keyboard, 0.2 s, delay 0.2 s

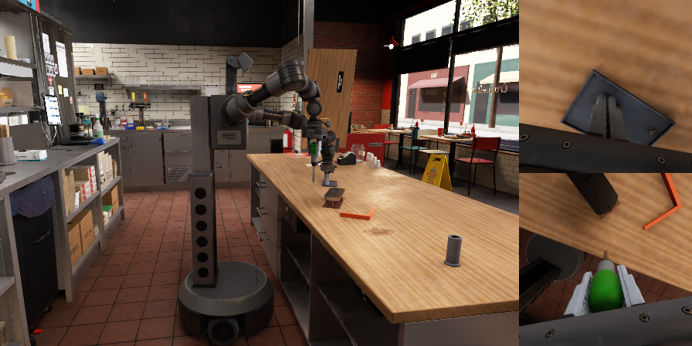R 256 235 1652, 2 100 3, 70 0 -72, 35. L 421 497 2188, 0 100 0, -17 0 99, 2. Base. Camera 1272, 0 19 98, 100 0 0

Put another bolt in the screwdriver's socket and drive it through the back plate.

R> d4 r1 w14 x35 L> a1 r11 s3 k1 e4 x1
